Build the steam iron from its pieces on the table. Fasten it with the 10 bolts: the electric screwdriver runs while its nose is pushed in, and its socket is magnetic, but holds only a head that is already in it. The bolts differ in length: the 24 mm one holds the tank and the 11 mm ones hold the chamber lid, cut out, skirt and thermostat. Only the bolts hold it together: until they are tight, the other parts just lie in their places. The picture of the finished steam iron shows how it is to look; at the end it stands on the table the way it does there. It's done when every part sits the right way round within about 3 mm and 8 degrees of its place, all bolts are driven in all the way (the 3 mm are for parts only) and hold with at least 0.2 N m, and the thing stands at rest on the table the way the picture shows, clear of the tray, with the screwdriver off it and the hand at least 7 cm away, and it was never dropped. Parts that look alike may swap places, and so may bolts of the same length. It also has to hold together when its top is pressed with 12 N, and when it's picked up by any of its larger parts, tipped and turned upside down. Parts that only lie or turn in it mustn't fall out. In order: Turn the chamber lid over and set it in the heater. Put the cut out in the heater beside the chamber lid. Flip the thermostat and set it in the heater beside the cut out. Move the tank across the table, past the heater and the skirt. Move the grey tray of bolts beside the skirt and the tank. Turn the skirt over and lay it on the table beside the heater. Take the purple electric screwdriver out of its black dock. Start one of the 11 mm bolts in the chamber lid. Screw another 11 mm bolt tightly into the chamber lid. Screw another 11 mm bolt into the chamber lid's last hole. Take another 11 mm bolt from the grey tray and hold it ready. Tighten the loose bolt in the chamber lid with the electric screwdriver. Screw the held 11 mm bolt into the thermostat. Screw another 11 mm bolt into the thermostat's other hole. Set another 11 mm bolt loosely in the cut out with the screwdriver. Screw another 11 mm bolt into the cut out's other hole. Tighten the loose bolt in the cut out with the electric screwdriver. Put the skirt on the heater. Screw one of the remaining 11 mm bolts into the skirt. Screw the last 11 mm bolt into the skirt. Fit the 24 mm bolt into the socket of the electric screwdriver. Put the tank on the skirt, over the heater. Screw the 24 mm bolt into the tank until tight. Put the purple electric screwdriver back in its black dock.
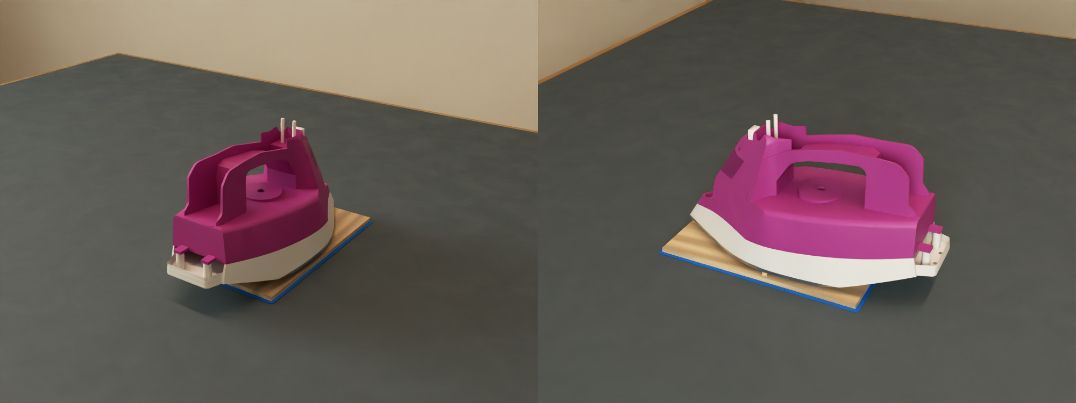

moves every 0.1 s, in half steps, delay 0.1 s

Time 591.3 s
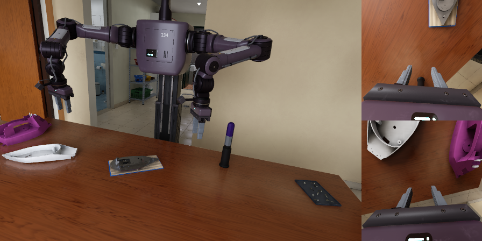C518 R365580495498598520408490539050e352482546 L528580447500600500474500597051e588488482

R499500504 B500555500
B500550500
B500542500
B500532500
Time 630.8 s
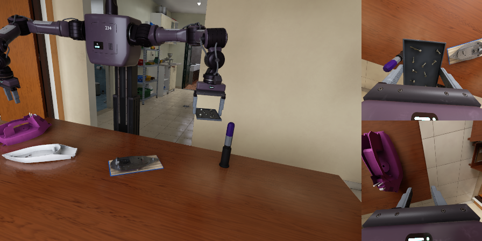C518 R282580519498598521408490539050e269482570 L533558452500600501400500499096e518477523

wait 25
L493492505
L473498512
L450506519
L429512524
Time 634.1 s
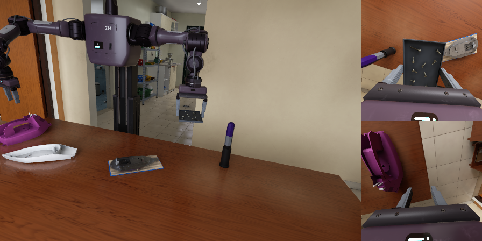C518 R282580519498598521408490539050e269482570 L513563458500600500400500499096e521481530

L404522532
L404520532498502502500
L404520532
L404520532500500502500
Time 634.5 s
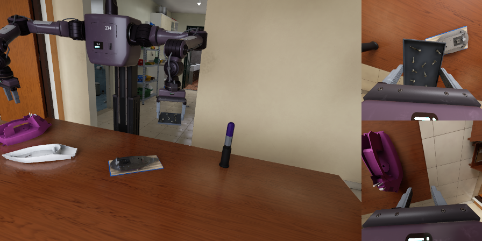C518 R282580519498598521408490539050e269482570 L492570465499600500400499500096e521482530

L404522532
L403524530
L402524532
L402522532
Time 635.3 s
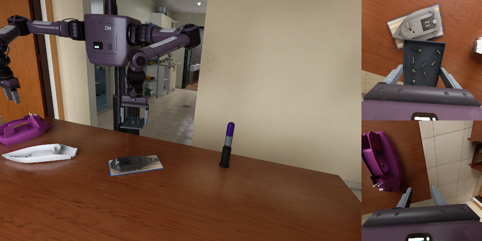C518 R282580519498598521408490539050e269482570 L450583478498600500400498499096e509480509

L405522530
L405520530
L405520530
L406520534500502502500
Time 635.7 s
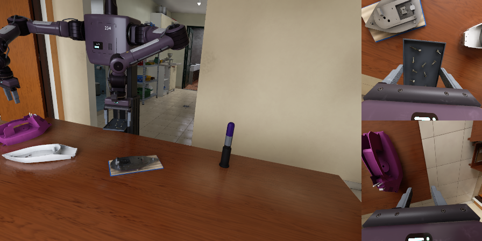C518 R282580519498598521408490539050e269482570 L429590484498600500400498499096e494483494

L406520532
L408522531
L409522529498500502500
L407522529e402530482
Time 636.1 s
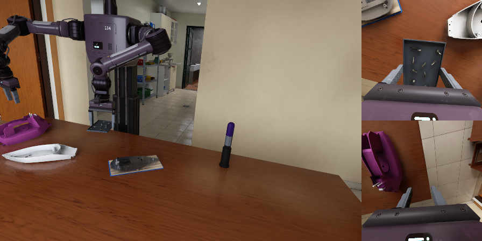C518 R282580519498598521408490539050e269482570 L408596491498600500400498500096e474490485

L407522529
L407522529
L409524529
L423530525
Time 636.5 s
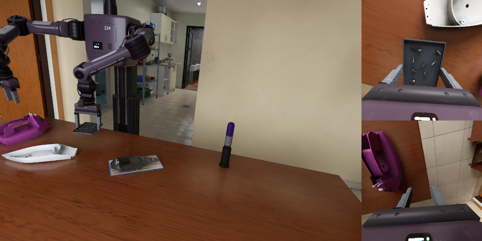C518 R281580519498598521408490539050e269482570 L387603497497600500400497500096e453498483

L444538520
L473536510498500502500
L496528503e483514509
L506512499
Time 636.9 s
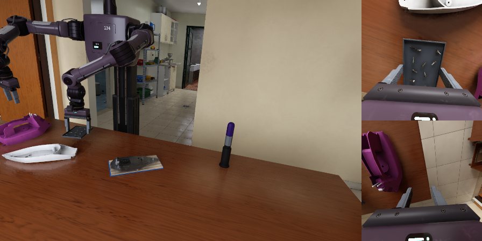C518 R281581519499598521408491539050e269482570 L373612501497600499400497500096e439506486

hold
hold
hold
hold
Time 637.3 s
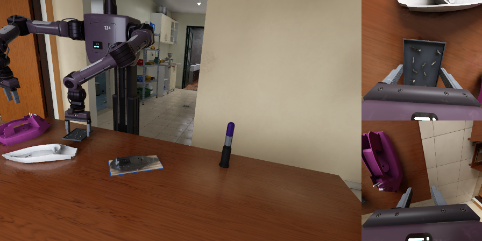C518 R282580519498598521408490539050e269482570 L374614501496600499400496500096e438506486

hold
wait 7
L502494502
L502504502
L505518503502500502500
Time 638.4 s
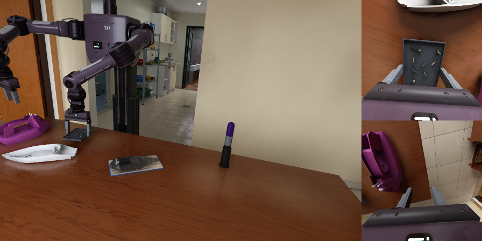C518 R281580519499598521408490539050e269482570 L374614501496600499400496500096e438506486

L505520503
L504514501
L502508502
L502506502
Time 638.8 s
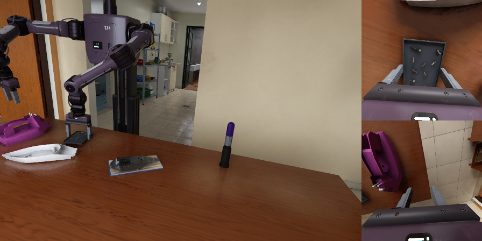C518 R281580519499598521408490539050e269482570 L374619501496600500400496500096e438509487

hold
L502500502
hold
hold
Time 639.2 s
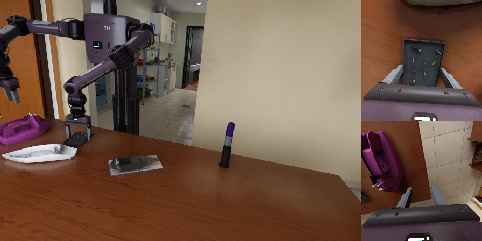C518 R281580519499598520408490539050e269482570 L374620501497600500400497500096e437510488

hold
hold
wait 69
L502504502500500502514
R502482502
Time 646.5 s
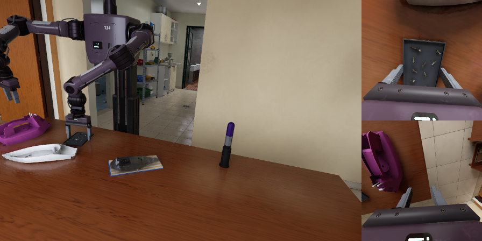C518 R281580519499598521408490539050e269482570 L374620501497600500400497500096e437510488

R502464502e500480500 L502502502
R502448502e500464500 L502490502
R504440501e502460502 L504474501e513488490
R504448501e504466499 L500454500
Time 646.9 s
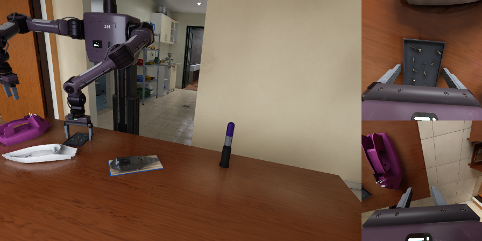C518 R281574519498598520408490539050e269478571 L374620501497600500400497500110e437508488

R503462504e504474499 L502442502e514476482
R500476502 L500442500
L500456500
L500462502
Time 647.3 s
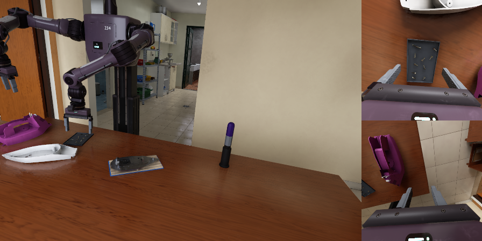C518 R281565519498598520408491539050e269472572 L374609501496600500400496500110e440503485

L502460502
L502462502
L502468502
L502480502
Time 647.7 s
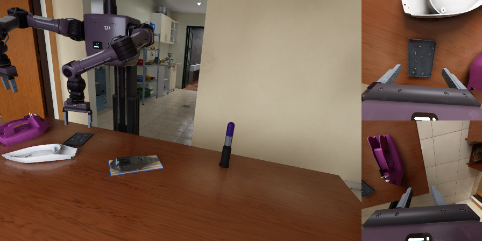C518 R281566519499598521408491539050e269472572 L374601501496600500400496500110e441499484

hold
hold
hold
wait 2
B500506500
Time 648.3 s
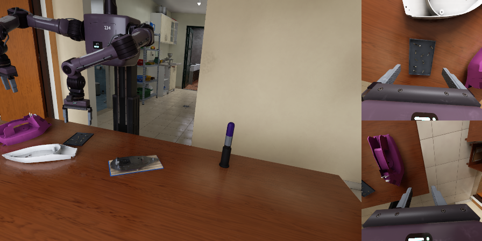C518 R281566519499598521408490539050e269472572 L374598501496600500400496500110e442498483

B500517500
B500530500
B500542500
B500552500
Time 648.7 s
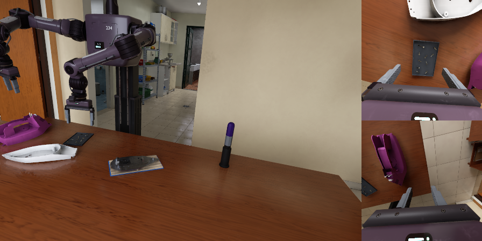C518 R287566517499598520408491539050e276472570 L380598500497600500400497500110e449498481

R508496501 B500558500
B500561500
B500562500
B500560500
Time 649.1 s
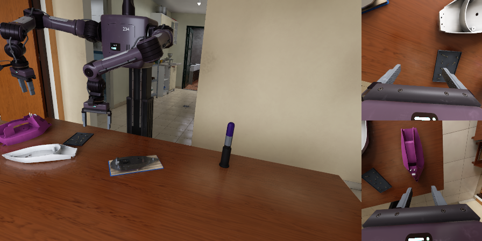C518 R312565510498598521408490539050e299472563 L405598492496600500400496500110e472498474

B500554500
B500546500
B500537500
B500525500
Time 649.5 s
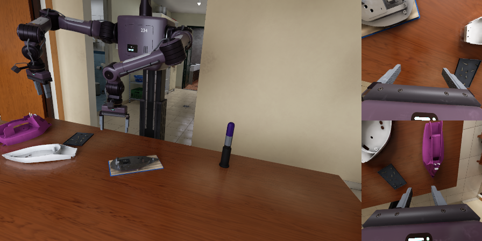C518 R335565503498598521408490539050e323472557 L428598486496600500400496500110e495498468

B500512500
hold
hold
hold
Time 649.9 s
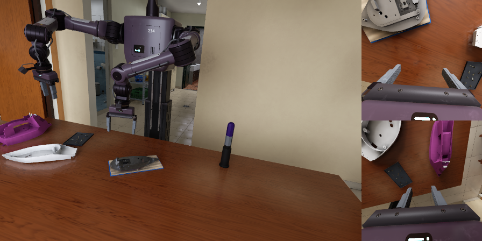C518 R342565502498598521408490539050e329472555 L435598484496600500400496500110e502498466

hold
hold
hold
hold
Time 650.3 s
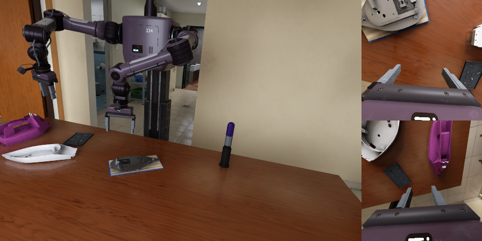C518 R341566502499598520408491539050e329472555 L434598484496600500400496500110e502498466

hold
hold
hold
hold
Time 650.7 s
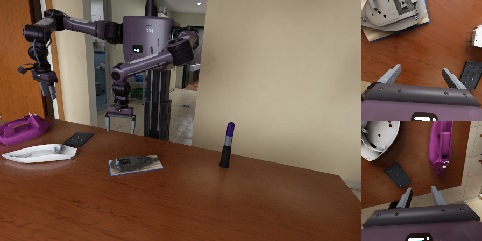C518 R341566502499598520408491539050e329472555 L434598484496600500400496500110e501498466

R504504501 L504506501
R504520501e501522494 L504522501e498524500
R502536502e501542494 L502536502e498540500
R500542502e501548496 L500542500e498546498
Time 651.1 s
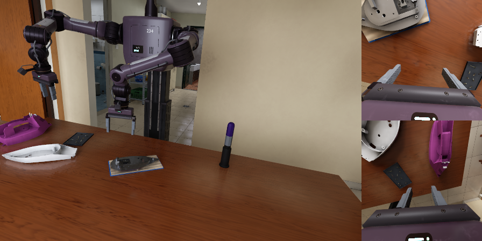C518 R341568502498598520408490539050e329474554 L434601484496600500400496500110e502500466

R502534502e501538496 L500534500
R504520501 L502522502
L504506501
hold
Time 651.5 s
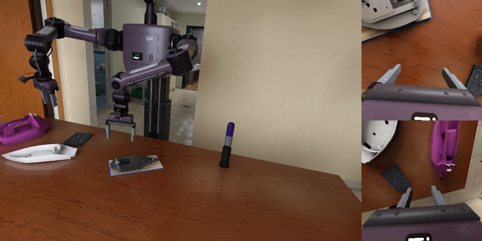C518 R341576502499598521408491539050e329482555 L434608484496600500400496500110e501508466

hold
R500500502
hold
hold
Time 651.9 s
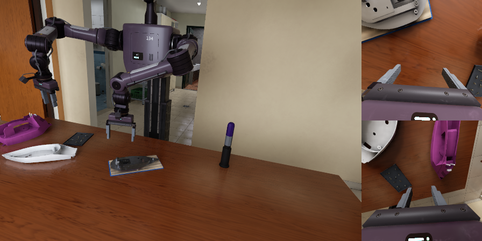C518 R341576502499598520408490539050e329482554 L434609484496600500400496500110e502508466

hold
hold
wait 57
R504484501
R504466501500500500494e506472497
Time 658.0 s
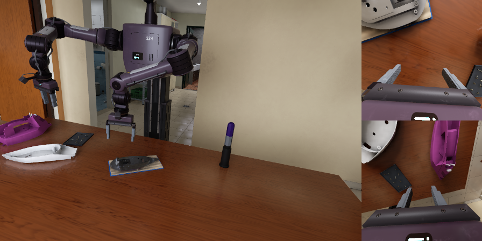C518 R341575502499598521408490539050e329482554 L434609484496600500400496500110e502508466

R516472482498492498500
R534498455493480497484
R547526437491472495500e519492437
R552540428489470495497
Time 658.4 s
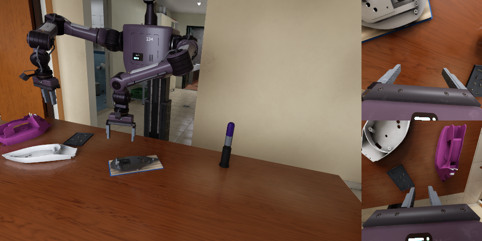C518 R346573495498598517405493530034e331478551 L434608484496600500400496500110e502508466

R552544428489470494500
R552546428489470494500
R552544428489470494500
R552542428491468491495
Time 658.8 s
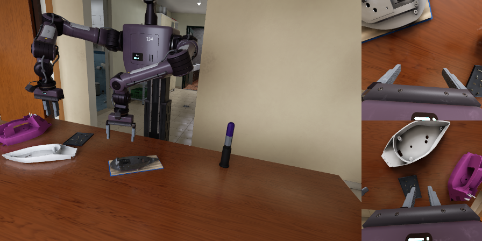C518 R357583479500599510400499507031e336479536 L434609484496600500400496500110e502508466

R555544430491468491500
R554546429491470491500
R551542434491472491500
R546538441493474493500
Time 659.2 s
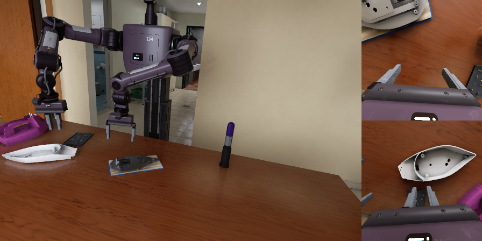C518 R368593463505600505402506484026e344484522 L434609484496600500400496500110e502508466

R532536459495482495500
R516532482495492497503
R505522495
R500508502
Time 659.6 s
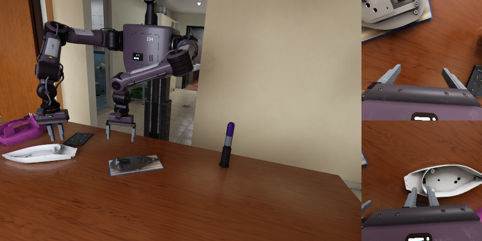C518 R374601455508600503404508472026e351490514 L434609484496600500400496500110e502508466

hold
R500498502500500500495
R502498502
hold
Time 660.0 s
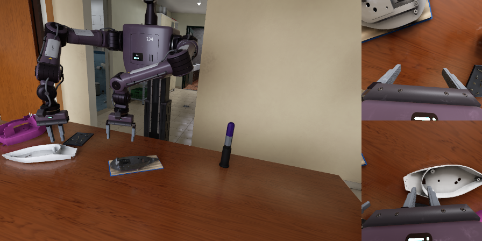C518 R373602455508600502404509472029e351491514 L434609484496600500400496500110e502508466

R502498502500500502505
hold
hold
hold
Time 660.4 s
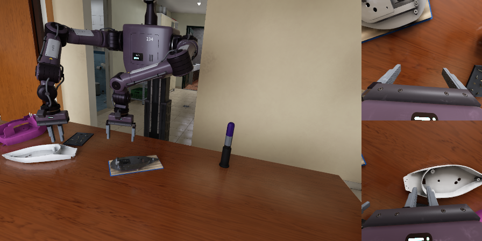C518 R374602455508600502404508472024e352491514 L434609484496600500400496500110e502508466

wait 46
R503508504
R503522506500500498500
R505532505
R505532505
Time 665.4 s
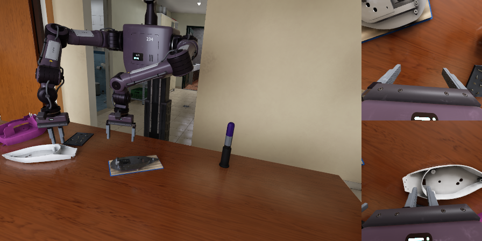C518 R374605455508600503404509472024e352492514 L434609484496600500400496500110e502508466

R505528503
R505526503
R505526503
R505522503
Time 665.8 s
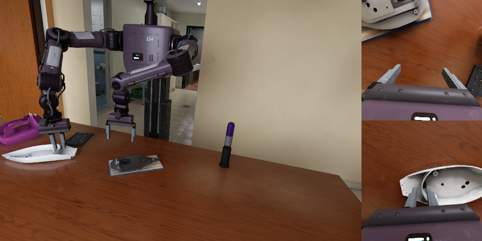C518 R374612456508600503404509472024e353497513 L434609484496600500400496500110e502508466

R504514501
R502506502
hold
R501496504500500500476
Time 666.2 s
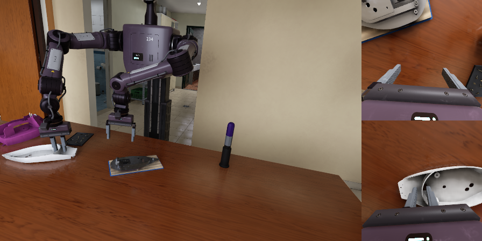C518 R375615456509600502404509472024e355499512 L434609484496600500400496500110e502508466

hold
R502498502
hold
hold
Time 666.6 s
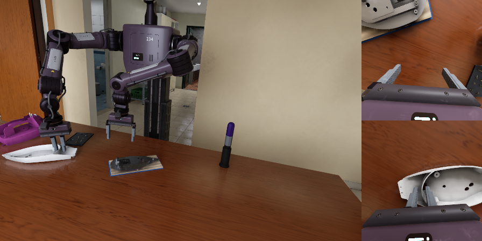C518 R375615456509600503404509472012e354499512 L434609484496600500400496500110e502508466

hold
hold
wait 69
R502494502 L502494502
R502482502 L502476502
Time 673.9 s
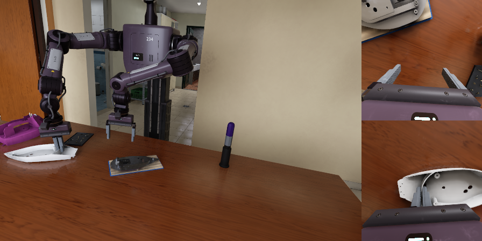C518 R375615456509600502404509472004e355499512 L434609484496600500400496500110e502508466

R500470502 L512460496
R500468502 L540458484
R502468502 L569464474
R506460501498500498500 L586468465
